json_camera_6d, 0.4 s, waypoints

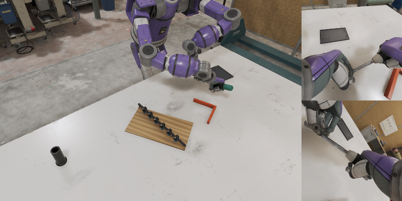R 376 -34 1198, 20 87 46, 79 -42 45, 0, tips 35 64 103, 20 37 68, 6 36 68, -10 34 62. L 291 -116 1278, -12 99 5, -79 -7 -61, 0, tips 17 -41 106, 19 -54 108, 7 -45 63, -10 -43 56. Base. Camera 1596, 1 -72 -69
{"right": {"position": [0.376, -0.034, 1.198], "rotation": [-0.579, -0.275, 0.768, 0.791, -0.416, 0.448], "gripper": 0.000, "thumb": [0.035, 0.064, 0.103], "index": [0.020, 0.037, 0.068], "middle": [0.006, 0.036, 0.068], "ring": [-0.010, 0.034, 0.062]}, "left": {"position": [0.291, -0.116, 1.278], "rotation": [0.602, 0.108, -0.791, -0.789, -0.067, -0.610], "gripper": 0.000, "thumb": [0.017, -0.041, 0.106], "index": [0.019, -0.054, 0.108], "middle": [0.007, -0.045, 0.063], "ring": [-0.010, -0.043, 0.056]}, "base": [0.000, 0.000, 0.000]}

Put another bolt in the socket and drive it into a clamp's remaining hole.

{"right": {"position": [0.375, -0.034, 1.201], "rotation": [-0.581, -0.263, 0.770, 0.788, -0.417, 0.452], "gripper": 0.000, "thumb": [0.034, 0.064, 0.102], "index": [0.022, 0.046, 0.057], "middle": [0.006, 0.043, 0.060], "ring": [-0.010, 0.043, 0.053]}, "left": {"position": [0.288, -0.116, 1.285], "rotation": [0.602, 0.105, -0.791, -0.790, -0.067, -0.610], "gripper": 0.000, "thumb": [0.019, -0.044, 0.105], "index": [0.019, -0.050, 0.105], "middle": [0.007, -0.045, 0.064], "ring": [-0.010, -0.043, 0.056]}, "base": [0.000, 0.000, 0.000]}
